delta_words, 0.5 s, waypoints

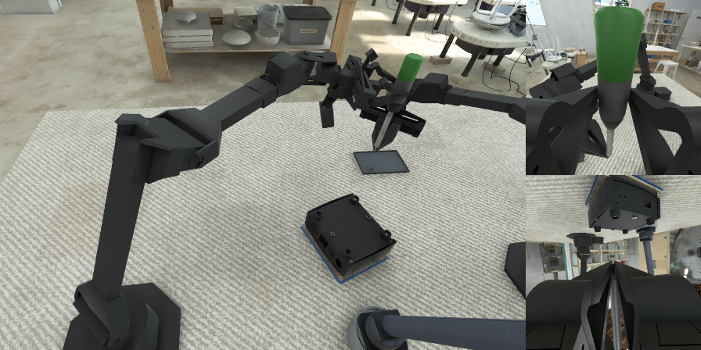R 294 450 530, -51 31 -80, 84 0 -54, 2. L 287 296 522, 98 17 -4, -3 -1 -100, 32. Camera 625, 3 73 68, 100 -5 0

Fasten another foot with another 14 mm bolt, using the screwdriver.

R up 5 close 1 L down 2 tipaway 1 close 4
